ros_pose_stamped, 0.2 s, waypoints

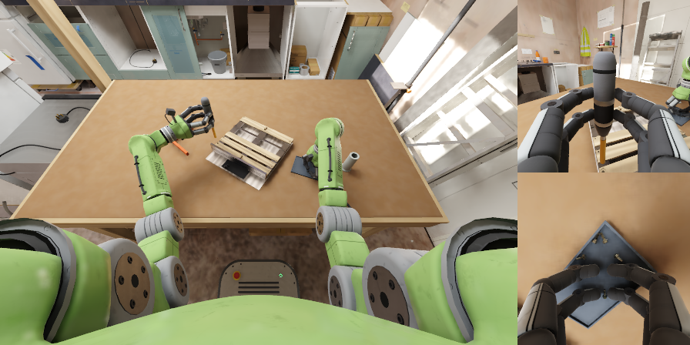R 542 -243 761, 0 -2 -100, -92 -38 0, 9, tips 18 -12 131, 18 12 131, -18 12 130, -18 -12 130. L 669 202 968, 64 -76 0, -76 -64 -1, 23, tips 18 20 145, 18 -19 146, -18 -19 146, -18 20 146. Base. Head 0 58. Camera 103 1 1446, 53 0 -85, 0 -100 0
right_pose: {position: {x: 0.5418, y: -0.2433, z: 0.7605}, orientation: {x: 0.832, y: -0.555, z: 0.009, w: 0.009}}
right_gripper: {position: 0.0088}
right_thumb: {thumb_x: 0.0184, thumb_y: -0.0125, thumb_z: 0.1306}
right_index: {index_x: 0.0184, index_y: 0.0123, index_z: 0.1307}
right_middle: {middle_x: -0.0184, middle_y: 0.0124, middle_z: 0.1304}
right_ring: {ring_x: -0.0184, ring_y: -0.0122, ring_z: 0.1302}
left_pose: {position: {x: 0.6691, y: 0.2016, z: 0.9676}, orientation: {x: 0.640, y: -0.303, z: 0.643, w: 0.293}}
left_gripper: {position: 0.0228}
left_thumb: {thumb_x: 0.0183, thumb_y: 0.0198, thumb_z: 0.1453}
left_index: {index_x: 0.0184, index_y: -0.0190, index_z: 0.1455}
left_middle: {middle_x: -0.0184, middle_y: -0.0189, middle_z: 0.1456}
left_ring: {ring_x: -0.0184, ring_y: 0.0201, ring_z: 0.1458}
base: {forward: 0.0000, left: 0.0000, turn_left: 0.000}
head: {pan: 0.000, tilt: 1.011}

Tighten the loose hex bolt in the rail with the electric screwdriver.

right_pose: {position: {x: 0.5410, y: -0.2437, z: 0.7588}, orientation: {x: 0.832, y: -0.555, z: 0.009, w: 0.009}}
right_thumb: {thumb_x: 0.0184, thumb_y: -0.0116, thumb_z: 0.1306}
right_index: {index_x: 0.0184, index_y: 0.0114, index_z: 0.1308}
right_middle: {middle_x: -0.0184, middle_y: 0.0125, middle_z: 0.1310}
right_ring: {ring_x: -0.0184, ring_y: -0.0126, ring_z: 0.1305}
left_pose: {position: {x: 0.6691, y: 0.2014, z: 0.9682}, orientation: {x: 0.640, y: -0.303, z: 0.643, w: 0.293}}
left_gripper: {position: 0.0081}
left_thumb: {thumb_x: 0.0177, thumb_y: -0.0095, thumb_z: 0.1311}
left_index: {index_x: 0.0184, index_y: 0.0240, index_z: 0.1185}
left_middle: {middle_x: -0.0184, middle_y: 0.0247, middle_z: 0.1179}
left_ring: {ring_x: -0.0184, ring_y: -0.0235, ring_z: 0.1204}
